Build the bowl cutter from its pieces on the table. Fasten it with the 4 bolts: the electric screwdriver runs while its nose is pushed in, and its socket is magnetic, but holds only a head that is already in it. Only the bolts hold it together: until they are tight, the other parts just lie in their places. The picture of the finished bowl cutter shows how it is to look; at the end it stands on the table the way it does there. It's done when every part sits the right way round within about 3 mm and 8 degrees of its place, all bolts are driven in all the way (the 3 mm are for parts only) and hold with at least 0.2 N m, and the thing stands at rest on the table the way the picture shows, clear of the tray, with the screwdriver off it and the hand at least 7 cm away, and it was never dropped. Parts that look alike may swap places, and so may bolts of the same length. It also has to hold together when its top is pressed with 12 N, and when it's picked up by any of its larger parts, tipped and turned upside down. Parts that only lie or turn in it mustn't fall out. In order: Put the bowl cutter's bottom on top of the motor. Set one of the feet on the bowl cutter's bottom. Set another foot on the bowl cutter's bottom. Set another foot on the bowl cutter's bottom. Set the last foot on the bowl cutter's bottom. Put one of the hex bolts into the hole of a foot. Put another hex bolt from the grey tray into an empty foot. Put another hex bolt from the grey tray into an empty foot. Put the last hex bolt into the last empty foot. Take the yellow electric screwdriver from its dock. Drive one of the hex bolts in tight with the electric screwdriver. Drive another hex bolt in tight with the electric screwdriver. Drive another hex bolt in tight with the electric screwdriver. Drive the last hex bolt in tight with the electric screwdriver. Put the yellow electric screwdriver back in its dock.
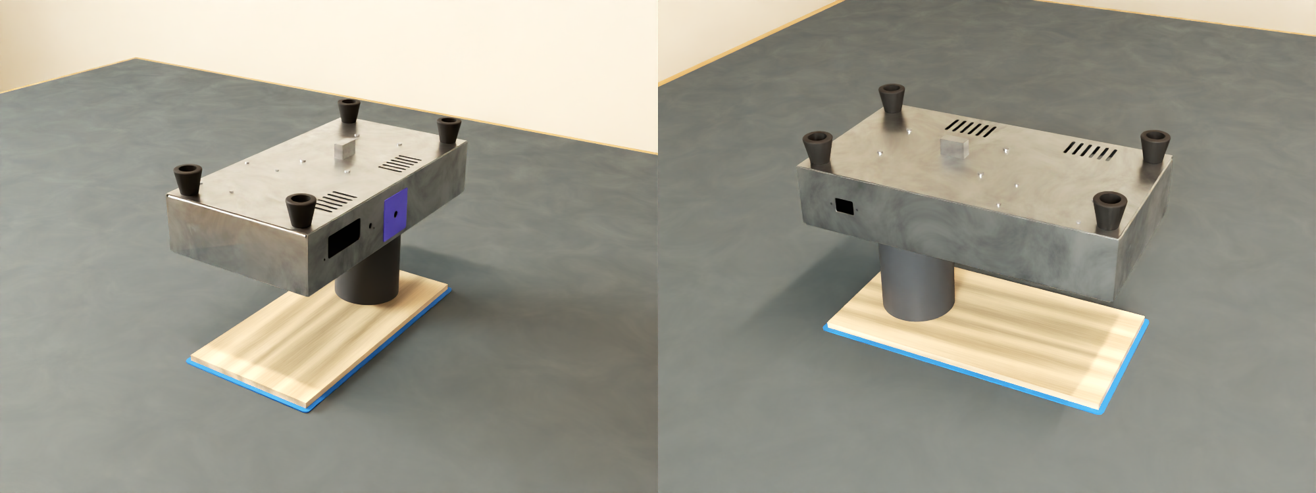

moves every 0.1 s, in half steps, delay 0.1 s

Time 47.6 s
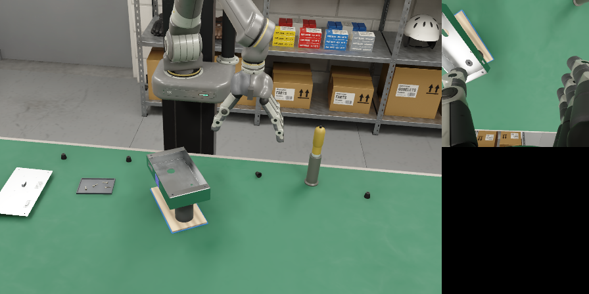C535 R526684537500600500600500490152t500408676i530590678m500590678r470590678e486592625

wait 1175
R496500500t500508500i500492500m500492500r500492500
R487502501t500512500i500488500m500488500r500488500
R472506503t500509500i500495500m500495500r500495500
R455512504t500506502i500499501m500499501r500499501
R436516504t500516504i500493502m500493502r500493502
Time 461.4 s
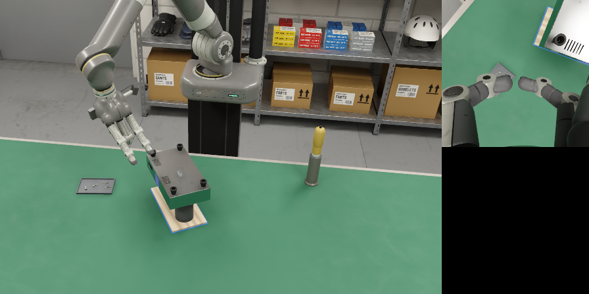C535 R429714561515598512560501420008t500484658i530621660m500514660r470624657e462597627

R475504498495552508500
R478504498495552508500
R477506499496550510500
R476508497498550511500
R476508497498550511500
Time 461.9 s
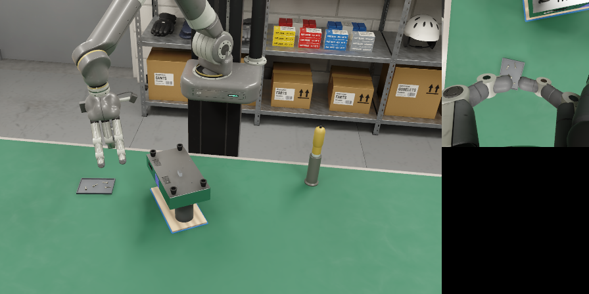C535 R422715561510600502514500401008t500484658i530621660m500514660r470624657e464595629

R478510498499552509500
R478512498501552510500
R478514498502550508500
R481514497502550508500
R481516497502552508500
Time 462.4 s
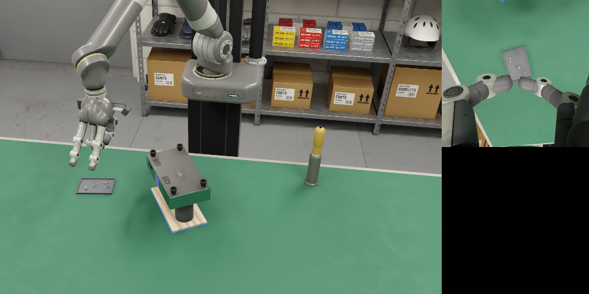C535 R417718561502600500465500406008t500484658i530621660m500514660r470624657e466596626

R482518495503552507500
R482520495504550505500
R482520498506550506500
R487520499506552506500
R488520497504552505500
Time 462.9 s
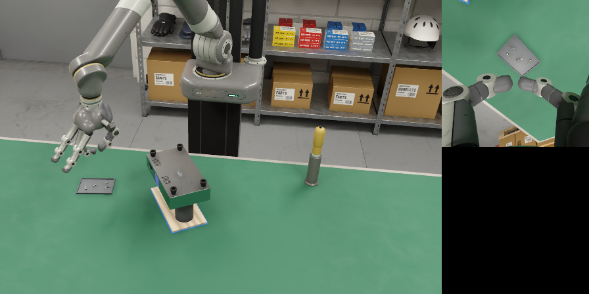C535 R412724560497600504424500435008t500484658i530621660m500514660r470624657e467599619

R488524497504552505500
R489526498505552503500
R490524496506552502500
R489524498506550502500
R491526499504550500500e490526475
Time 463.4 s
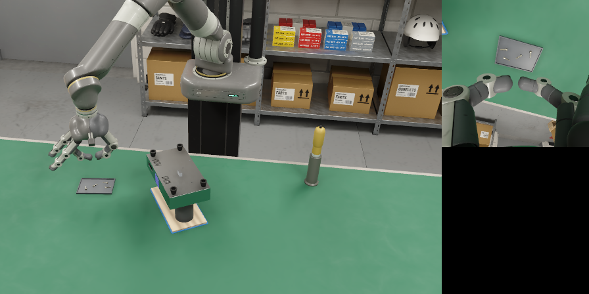C535 R410730559498599511402500481008t500484658i530621660m500514660r470624657e467606610

R491526499504552500500
R491526499504552500500
R492526497504552500500
R494526498505550503500
R493526500504550505500
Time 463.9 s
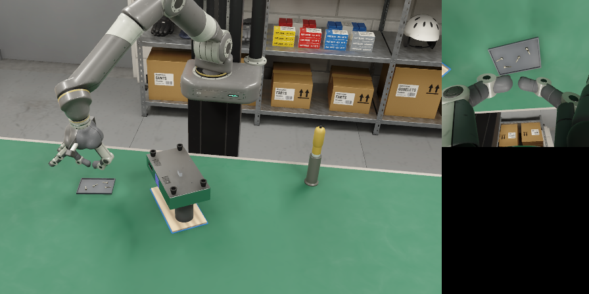C535 R408737558504599515405499531008t500484658i530621660m500514660r470624657e465614603

R492530497504542505500
R489536498505532503500
R491544499503518502500
R493546500
R497536501
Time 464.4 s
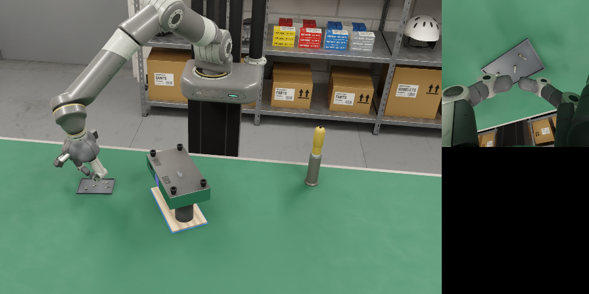C535 R406747558506598518419495558008t500484658i530621660m500514660r470624657e463622596

R499522502
R502510501
hold
hold
hold
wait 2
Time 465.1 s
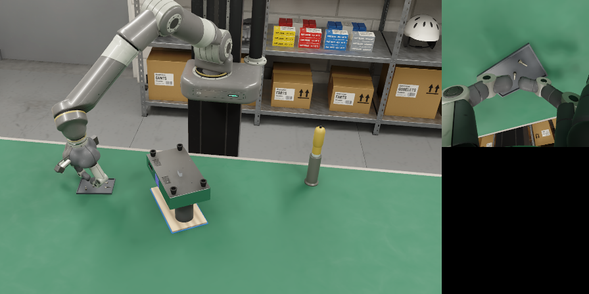C535 R405752558506598517418495558008t500484658i530621660m500514660r470624657e462625594

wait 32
R500502500
R501506503
R501512506
R503516507
R503520507
R501520506
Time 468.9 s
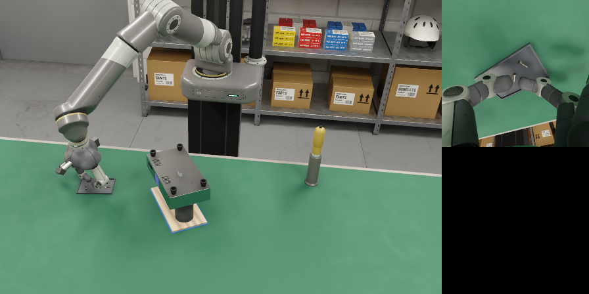C535 R406755559506598517418495558008t500484658i530621660m500514660r470624657e462626594

R502516504
R501512503
R500508500
R500506500
hold
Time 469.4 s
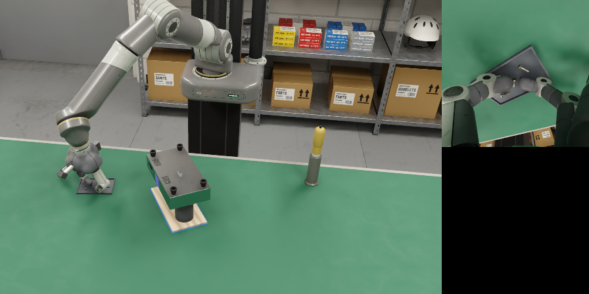C535 R406758560506598517418495558008t500484658i530621660m500514660r470624657e461627593

R500500500500498500500
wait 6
Rt500499501
Rt500501501i500503497m500498500
Rt500505500m500495500
hold
Rt500505500m500495500
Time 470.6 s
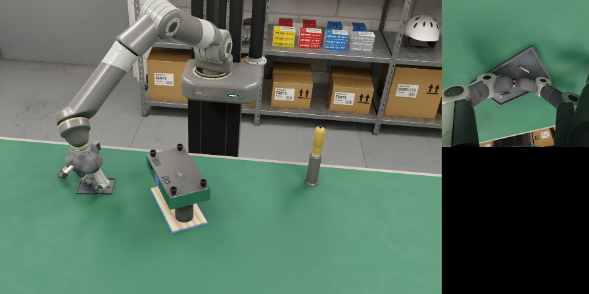C535 R406758560506598517418495557005t500485658i530621661m500513660r470624657e461627593

Rt500504500m500496500
Rt500500499m500498499r500499501
Ri500502498r500497503
Rr500496504
Ri500501499m500499499
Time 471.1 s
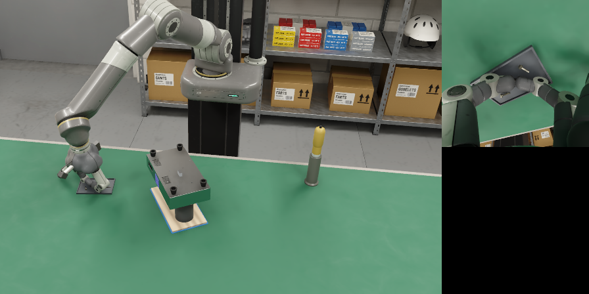C535 R406758560506598517418495557000t500487658i530620661m500510660r470624658e461627593

Rr500499501
hold
hold
hold
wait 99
R500496500m500498499r500499501
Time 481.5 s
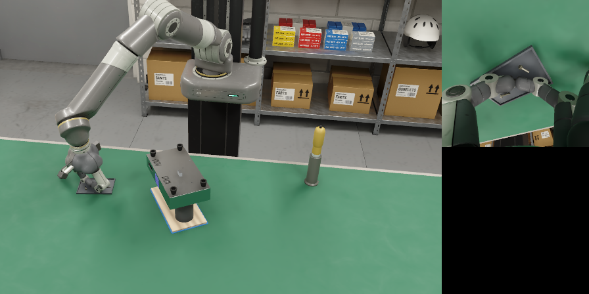C535 R406758560506598517418495557000t500487658i530618663m500510660r470621660e461628593

R500486500i500502498
R504472500
R509456501
R511450502498488499500
R508458503495466497500
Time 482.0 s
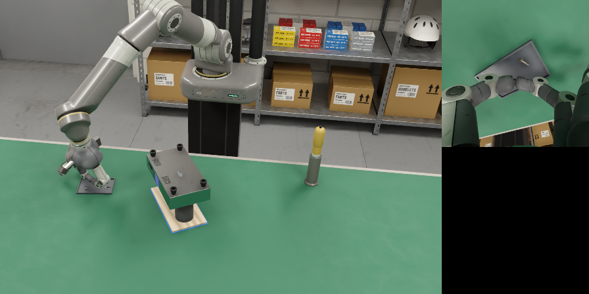C535 R407753560506598517418495557000t500487658i530616665m500510660r470620661e463624595

R508468503494452494500
R509470501496448495500
R510468499495446497500
R509468501496446500500r500499500
R508470503496448500500
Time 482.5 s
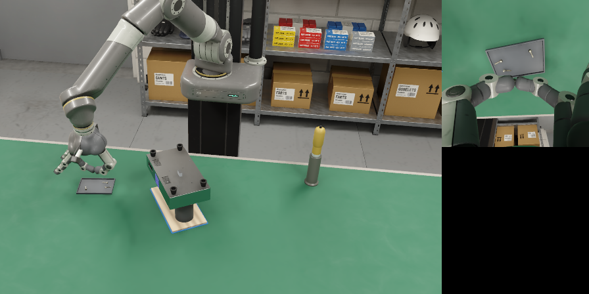C535 R409743560502599514401500517000t500487658i530615665m500510660r470620661e465614602

R509470501496448500500
R509470501494448498500r500497502
R508468503494448498500
R508468503495448497500
R511470502495448497500
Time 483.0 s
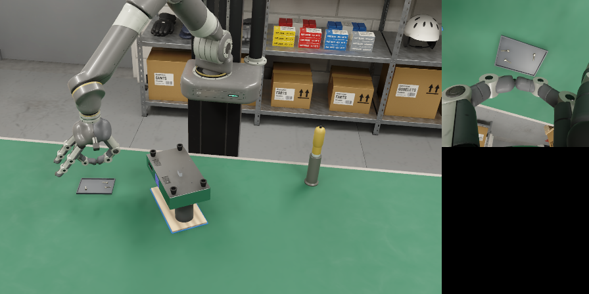C535 R411734561496600508406499467000t500487658i530615665m500509660r470617663e466605611

R512470500493448496500
R513470501494448494500e489478540
R512472503494448494500
R514474504495448492500
R518476502495448492500
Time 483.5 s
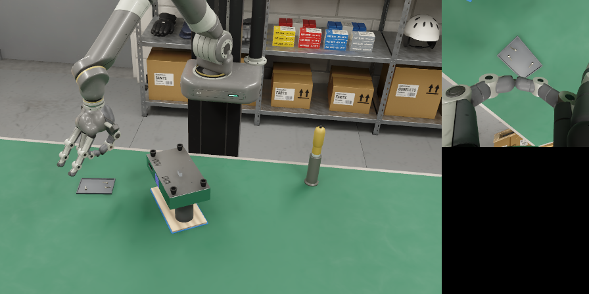C535 R414726562498600501435499424000t500487658i530615665m500509660r470616664e465599622

R519476500496446491500
R521476501498446489500
R521478501498448489500
R522480502498448489500
R522482502499448487500
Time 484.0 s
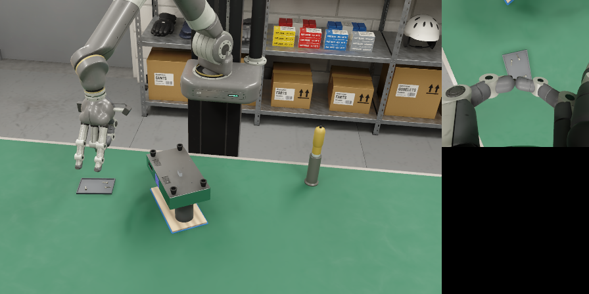C535 R419719562507600499481500402000t500487658i530615665m500509660r470616664e463596628

R523484501500448488500
R526484500502448489500
R526486500503448488500
R526488500506448487500
R527490498508450488500
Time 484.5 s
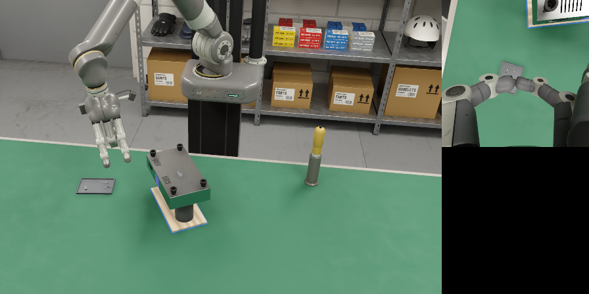C535 R425715562517598505531500405000t500487658i530615665m500509660r470616664e460597629

R529490499508450488500
R531490500508448488500
R531492500509448489500
R532492499510448492500
R533494500511448493500
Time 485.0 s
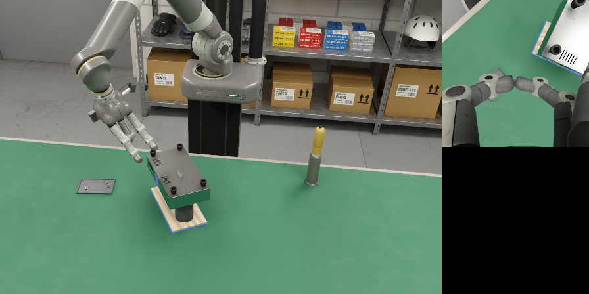C535 R433712562520595522573500432000t500487658i530615665m500509660r470616664e458600625

R531494500514448492500
R532494499516448494500
R534496498515450495500
R535496501515450498500
R535498501515448498500
